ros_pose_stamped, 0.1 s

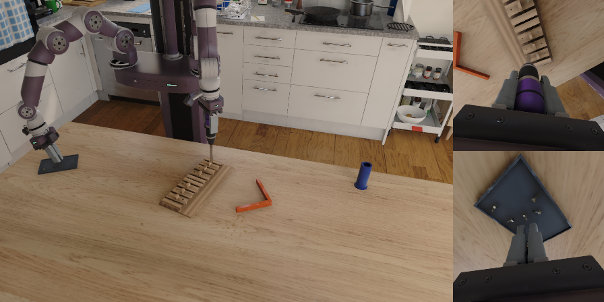R 462 -325 38, 0 27 -96, -100 1 1, 7. L 366 297 215, 1 0 -100, -75 -67 0, 36. Base. Camera 1396 602 876, -79 -19 -58, -23 97 0
right_pose: {position: {x: 0.4623, y: -0.3250, z: 0.0384}, orientation: {x: -0.697, y: 0.704, z: 0.097, w: 0.094}}
right_gripper: {position: 0.0073}
left_pose: {position: {x: 0.3657, y: 0.2965, z: 0.2152}, orientation: {x: -0.912, y: 0.409, z: -0.004, w: 0.001}}
left_gripper: {position: 0.0356}
base: {forward: 0.0000, left: 0.0000, turn_left: 0.000}

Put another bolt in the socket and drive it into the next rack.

right_pose: {position: {x: 0.4632, y: -0.3252, z: 0.0344}, orientation: {x: -0.700, y: 0.701, z: 0.097, w: 0.093}}
right_gripper: {position: 0.0087}
left_pose: {position: {x: 0.3710, y: 0.2953, z: 0.2085}, orientation: {x: -0.912, y: 0.409, z: -0.004, w: 0.001}}
left_gripper: {position: 0.0256}
base: {forward: 0.0000, left: -0.0001, turn_left: 0.000}
